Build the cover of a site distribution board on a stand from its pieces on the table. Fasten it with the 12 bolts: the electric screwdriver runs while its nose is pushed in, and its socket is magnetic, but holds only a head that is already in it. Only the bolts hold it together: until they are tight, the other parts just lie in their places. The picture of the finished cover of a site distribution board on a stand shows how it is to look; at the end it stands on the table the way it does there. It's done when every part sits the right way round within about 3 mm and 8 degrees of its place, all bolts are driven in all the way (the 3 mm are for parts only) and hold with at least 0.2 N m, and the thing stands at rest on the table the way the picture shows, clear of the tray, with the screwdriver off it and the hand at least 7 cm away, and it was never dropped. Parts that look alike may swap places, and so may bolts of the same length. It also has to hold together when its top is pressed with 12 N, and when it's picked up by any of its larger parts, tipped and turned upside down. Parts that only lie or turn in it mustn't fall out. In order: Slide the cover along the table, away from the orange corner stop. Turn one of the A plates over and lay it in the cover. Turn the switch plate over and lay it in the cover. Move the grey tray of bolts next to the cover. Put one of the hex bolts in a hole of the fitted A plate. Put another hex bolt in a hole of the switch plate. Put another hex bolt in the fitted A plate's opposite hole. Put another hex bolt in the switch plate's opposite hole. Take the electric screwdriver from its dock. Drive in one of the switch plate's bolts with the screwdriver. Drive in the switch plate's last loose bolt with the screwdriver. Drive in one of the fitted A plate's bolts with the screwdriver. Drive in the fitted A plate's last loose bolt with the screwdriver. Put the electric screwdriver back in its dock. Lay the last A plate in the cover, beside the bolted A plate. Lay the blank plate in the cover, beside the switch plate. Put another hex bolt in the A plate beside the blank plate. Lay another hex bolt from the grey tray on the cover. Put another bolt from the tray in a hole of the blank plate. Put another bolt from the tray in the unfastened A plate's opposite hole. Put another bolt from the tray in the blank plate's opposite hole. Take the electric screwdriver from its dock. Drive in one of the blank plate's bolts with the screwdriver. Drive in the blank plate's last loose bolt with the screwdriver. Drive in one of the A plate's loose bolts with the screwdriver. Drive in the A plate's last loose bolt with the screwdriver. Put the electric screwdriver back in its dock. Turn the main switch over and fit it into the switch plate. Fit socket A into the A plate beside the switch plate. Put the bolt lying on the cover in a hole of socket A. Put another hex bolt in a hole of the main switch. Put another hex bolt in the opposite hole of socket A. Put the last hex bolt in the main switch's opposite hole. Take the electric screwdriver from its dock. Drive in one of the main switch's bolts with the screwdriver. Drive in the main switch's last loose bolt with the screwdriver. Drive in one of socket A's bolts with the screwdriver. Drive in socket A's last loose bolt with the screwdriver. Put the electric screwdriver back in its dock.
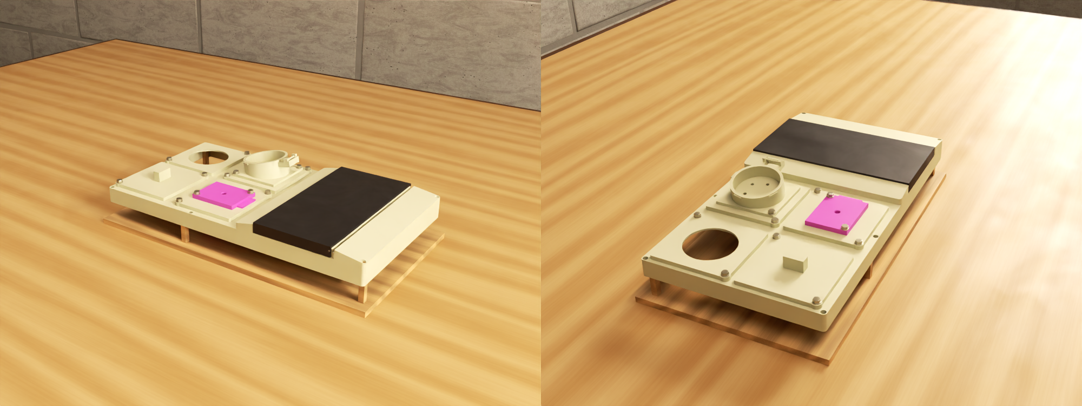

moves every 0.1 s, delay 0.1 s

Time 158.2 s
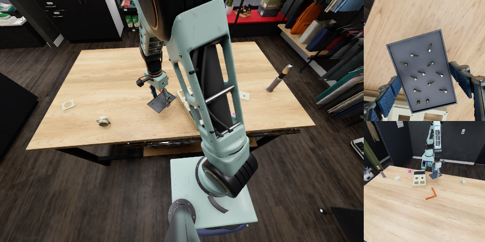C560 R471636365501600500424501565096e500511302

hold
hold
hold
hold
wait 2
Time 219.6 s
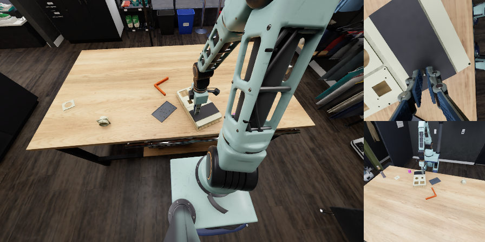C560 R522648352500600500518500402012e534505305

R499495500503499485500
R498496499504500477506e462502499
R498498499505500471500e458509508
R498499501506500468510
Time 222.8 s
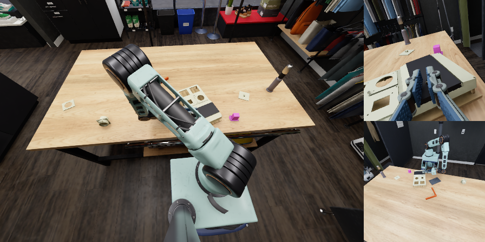C560 R519647352596519520520501402012e468550316

R499503500
R500503500
R500503500
R500503501
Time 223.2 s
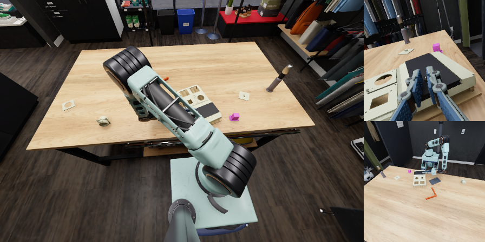C560 R519649352596519520520501402012e467552316

R500503501
R500503500
R500500500
hold
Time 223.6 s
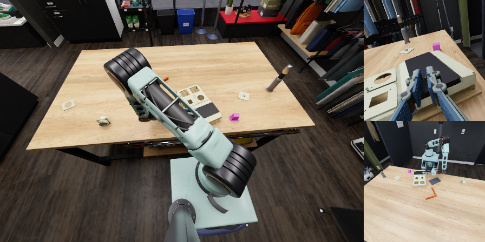C560 R519650352596519520520501402012e467553317

hold
hold
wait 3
R500500500500501500494
R500500500500501500494
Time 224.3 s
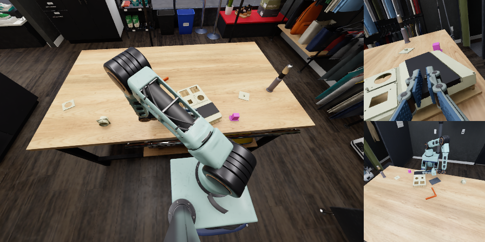C560 R519649352596519520520501402012e467552317

R500500500500500500488
hold
hold
hold
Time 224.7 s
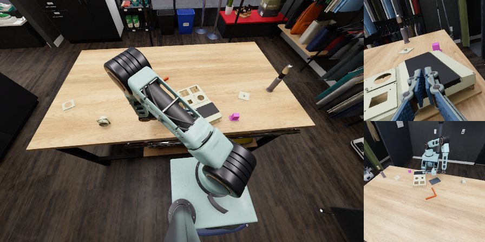C560 R519649352596519519520501402005e467552317

hold
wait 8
R500499500
R501496500
R500491502499499503500
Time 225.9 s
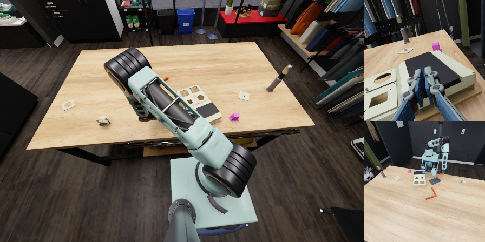C560 R519649352596519519520501402005e467552317

R498485505498497507500
R496484510496494513500
R493485517494490521500
R491489522491488527500
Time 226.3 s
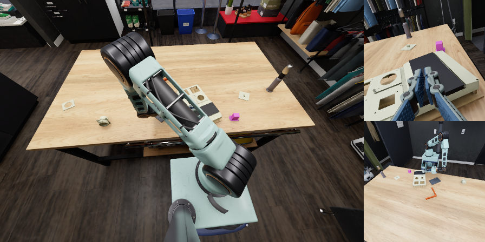C560 R519645353594527522523500403005e473540314

R490494524489486530500
R490498525487486530500
R489500524486485529500
R489501524484485528500
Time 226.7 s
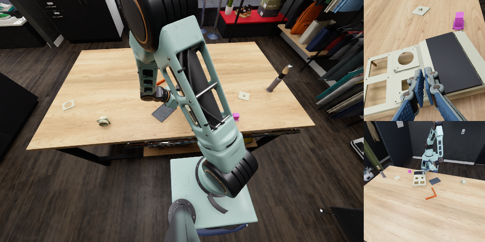C560 R514641364565569531543499410005e496517309

R489501523482485527500
R489500524481485526500
R489499524480485525500
R490498521482483521500
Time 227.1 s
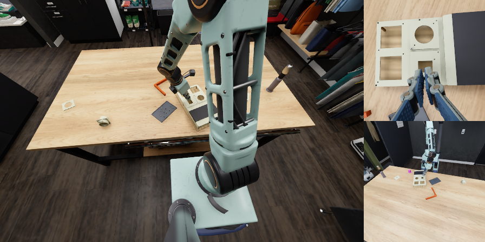C560 R509641374526595519563498422005e519509310

R491501515485478516500
R493504509490475509500
R495506505495471504500
R497507502498469501500
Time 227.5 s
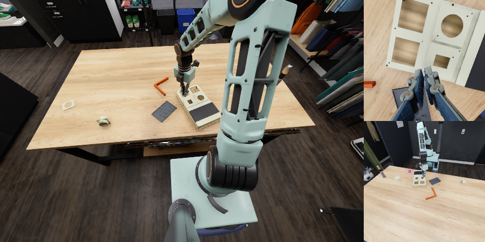C560 R505641381501600501584500446005e536515320

R498507500500469500500
R498507500500469500500
R498508500500470500500
R498506500500475500500
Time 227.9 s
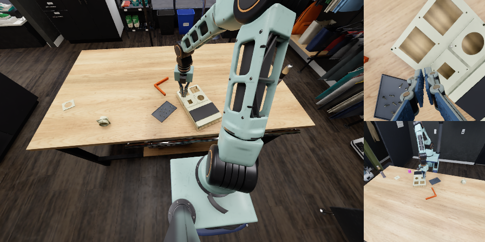C560 R504644382500600499600500491005e540519324

R499504500500483500500
R500502500500491500500
hold
R500500500500499500500
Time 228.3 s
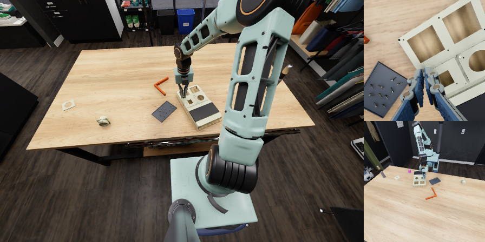C560 R504646382500600499598500518005e542521326

hold
hold
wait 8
R500502500
R499504500
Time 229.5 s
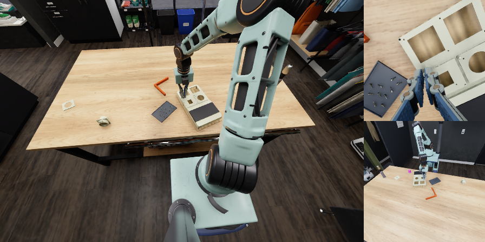C560 R504646382500600499598500519005e542521326

R499505499
R500504499
R501503499
R500503500
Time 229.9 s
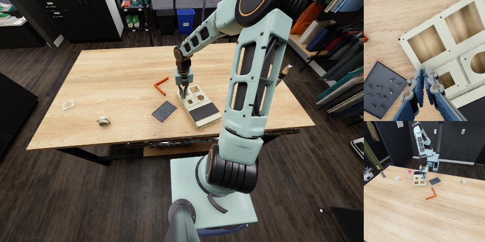C560 R504648382500600499598500519005e542522326

R500503500
R500500500
hold
hold
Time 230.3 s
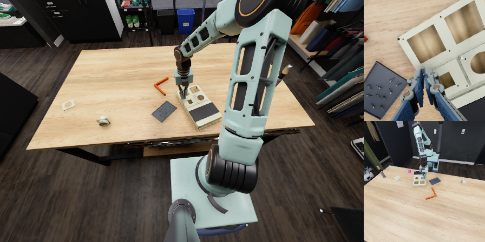C560 R504648382500600499598500519005e542522326

hold
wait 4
R500501501
R499502501
hold
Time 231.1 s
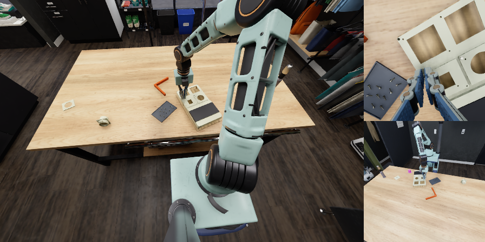C560 R504648382500600499598500519005e542522327

hold
R499502500
R499502499
R500502499
R501501499
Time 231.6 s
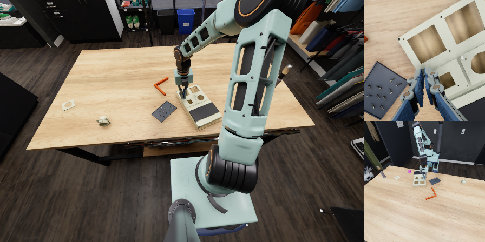C560 R503648382501600499598500519005e542522327

R502500500
R501501501
hold
R500501501
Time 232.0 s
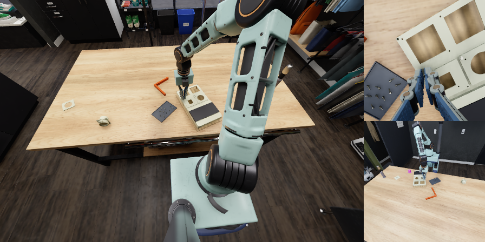C560 R504649382500600499598500519005e542522327

R499501501
R499502501
R499502500
R500502499
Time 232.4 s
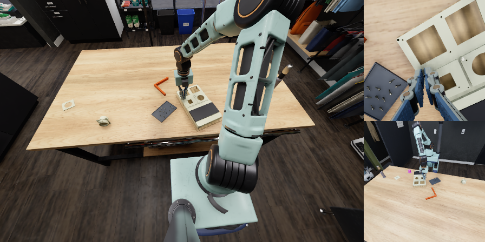C560 R504649382500600499598500519005e542523327

hold
hold
hold
R500502500
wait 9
R500503500
hold
R499503500
R499503499
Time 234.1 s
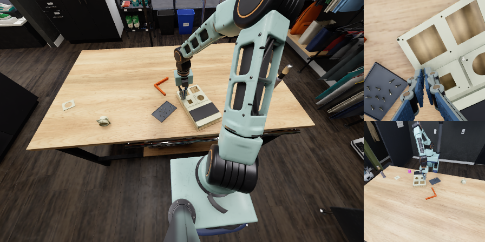C560 R504650382500600499598500519005e542523328

R500503499
hold
R501503499
R502503499
hold
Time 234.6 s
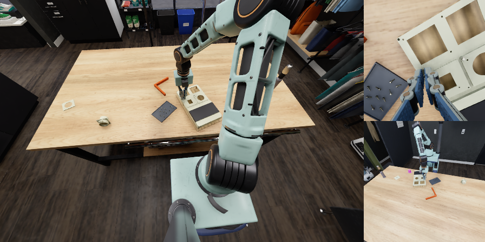C560 R503650382500600499598500519005e542522327

R501503500
hold
R500503501
hold
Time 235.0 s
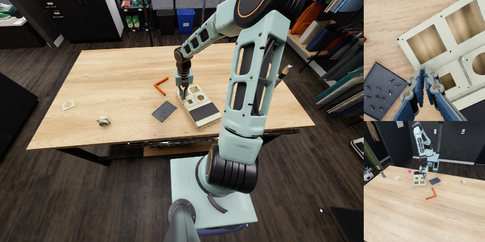C560 R504650382500600499598500519005e542523328

R500503500
R501503499500507500500
R502503499500518500500
R502503499500525500500
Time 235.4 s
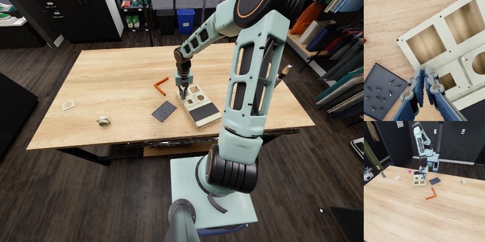C560 R504650382500600499598500518005e542522327

R502503499500527500500
R502503499500528500500
R502503499500528500500
R502504499499528500500
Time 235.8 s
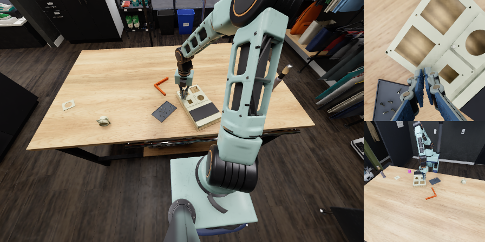C560 R504650382499600499597501476005e539521326

R502503499499528500500
R502503498500527499500
R502503498500527499500
R502503498500527500500
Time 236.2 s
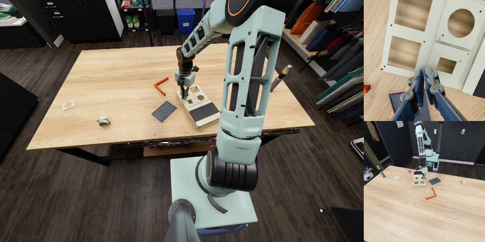C560 R505650381499600499579500439005e536519325

R502503498500527500500
R501503497500528499500
R501503497499528499500
R501504497499528500500
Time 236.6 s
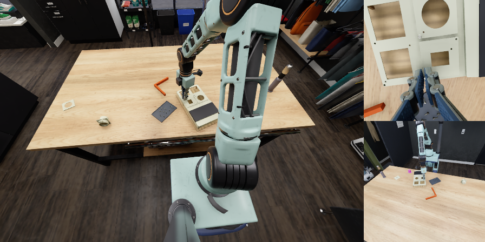C560 R505650381499600500548501413005e532518323

R501504497500527500500
R501503497500527499500
R501503497499527499500
R500504497499528500500
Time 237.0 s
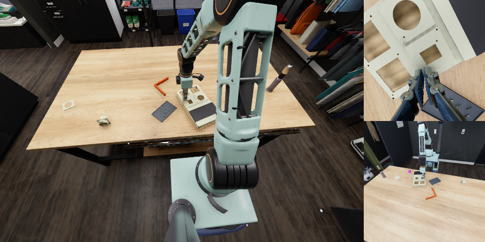C560 R505650380499600501514501401005e528517322

R500504497499528500500
R500503497499527500500
R500504497499527499500
R499504497500528499500
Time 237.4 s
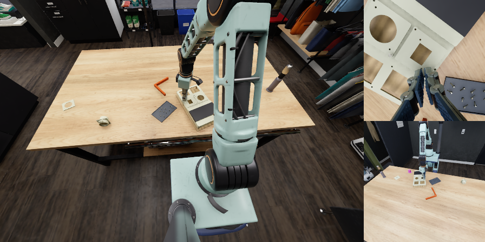C560 R505650379499600501469500405005e525516321

R499503497500528500500
R499503497499528500500
R499503498499528500500
R498504498499527500500
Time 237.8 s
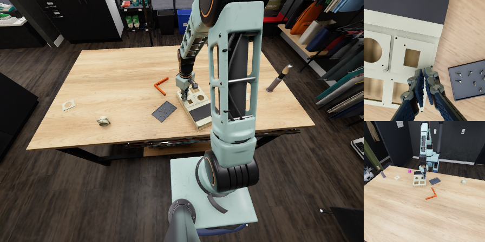C560 R505650379499600501433500426005e521515319

R498504498499528500500
R498504498499528500500
R498504498500527500500
R498504498500527500500
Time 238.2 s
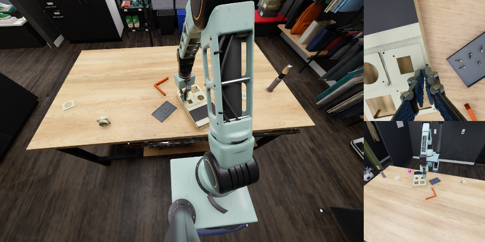C560 R504650378500600501411500454005e517516318

R498503498499527500500
R498504498499528500500
R498504499499527500500
R498504499499528500500
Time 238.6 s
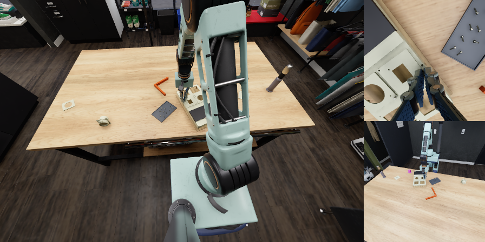C560 R503650378500600502400500498005e513516317

R498504499499528500500
R498504499499527500500
R498504499499527500500
R498504500499528500500
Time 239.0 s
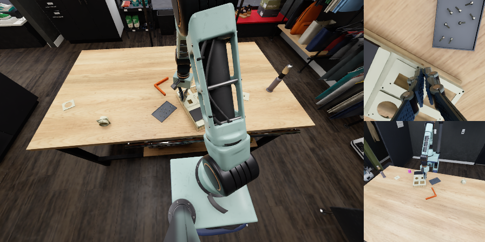C560 R503650379501600501408500539005e508516316

R498504500499528500500
R498504500500527500500
R498504500500528500500
R499504500499527500500
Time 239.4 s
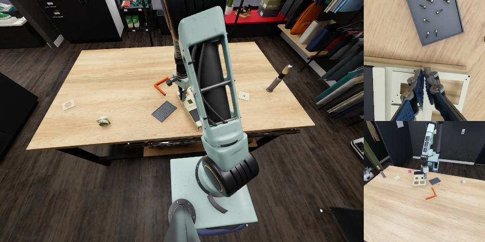C560 R502650379501600501431500573005e504517316

R499504501499527501500
R499505501500528500500
R499505501500527500500
R499504501500527500500
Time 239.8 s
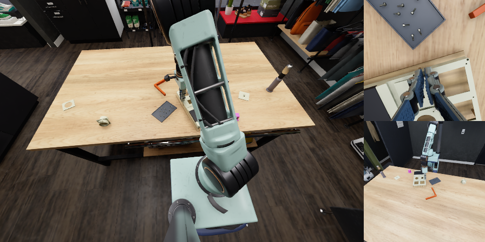C560 R502650380501600500466500594005e500519315

R500504501499528500500
R500504501499528500500
R500504501500528500500
R500505501500528500500
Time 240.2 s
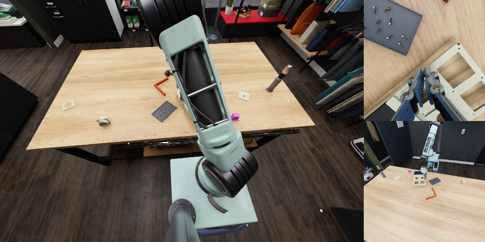C560 R502650380501600499507501600005e496521315

R500505501500527500500
R500504501500527500500
R501504501500527500500
R501505501500527500500
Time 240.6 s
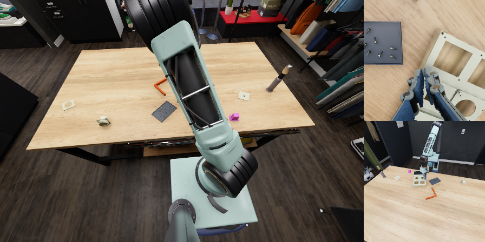C560 R502650381501600499546500589005e492523314

R501505501500528500500
R502504501500528500500
R502505501500527500500
R502505501500528500500
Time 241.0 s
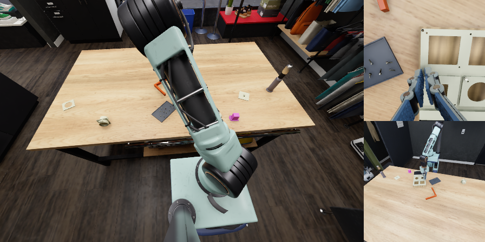C560 R503650382500600499578501563005e489525314

R502504500500528500500
R502505500500528500500
R502505500500527500500
R502505500500528499500
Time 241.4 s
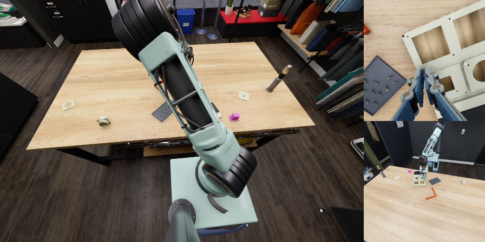C560 R504650382499600499596501526005e485527314

R502504500500528499500
R502504499500520500500
R501504499500509500500
hold
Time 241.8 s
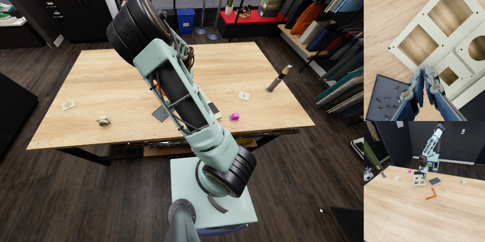C560 R504650382499600499599501489005e482529313

hold
hold
Re515492505
hold
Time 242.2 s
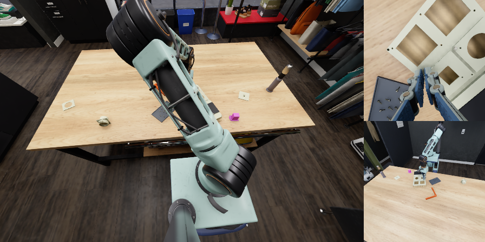C560 R504650382499600499599501488005e482529313

R500502499
R499501499
hold
hold
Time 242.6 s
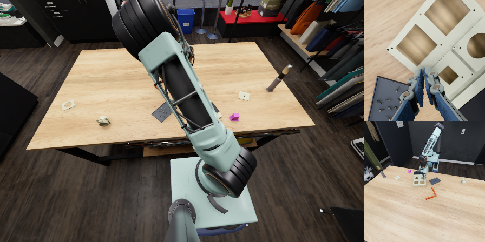C560 R504650381500600499599500488005e486527313

hold
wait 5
R500501500500500500514
R500501500500500500505
hold
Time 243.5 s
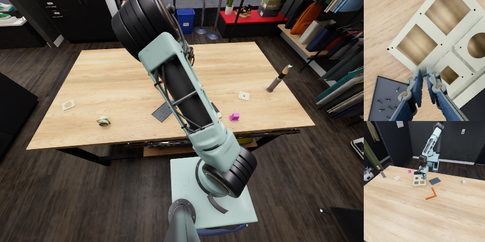C560 R504650381500600499599500488018e486527314

hold
R500499500
R500496500500499500500
R500493500500496500504
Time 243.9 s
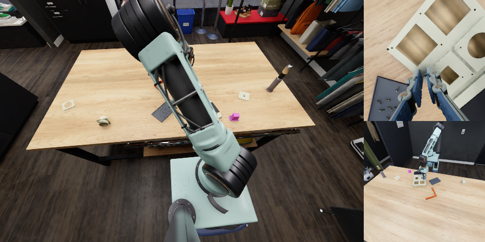C560 R504650381500600499599500488011e486527314

R501493501500486500500
R501494500500475500507
R500496500500469500500
R500496500500466500500
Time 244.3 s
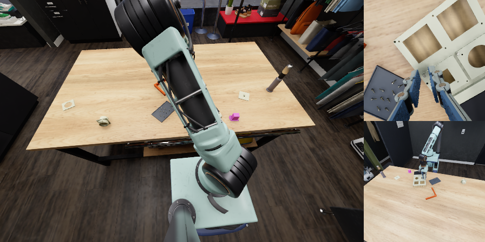C560 R505647381500600499599500514018e488524313

R500497500500464500503
R501497500500464500506
R501497500500464500500
R500497500500465500500
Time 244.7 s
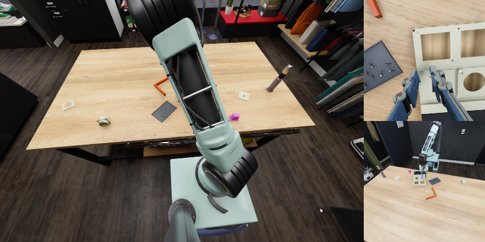C560 R505646382500600499582500558024e494521313

R499497500500471500500
R499498500500477500500
R500499501500487500500
R500500501500496500505
